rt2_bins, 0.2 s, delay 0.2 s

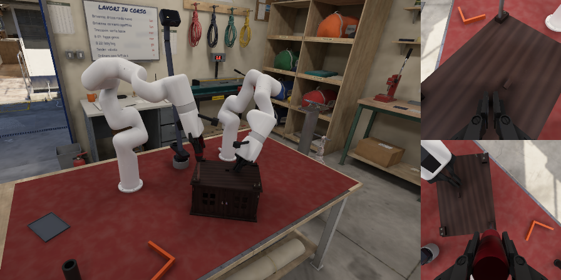R 415 -126 354, 24 23 -94, 70 -71 0, 36. L 440 79 204, 0 -60 -80, -100 0 0, 8. Camera 1111 -556 762, -74 52 -42, 55 83 5

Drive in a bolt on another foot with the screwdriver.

0 129 129 139 128 128 128 179 128 128 128 128 128 128 230
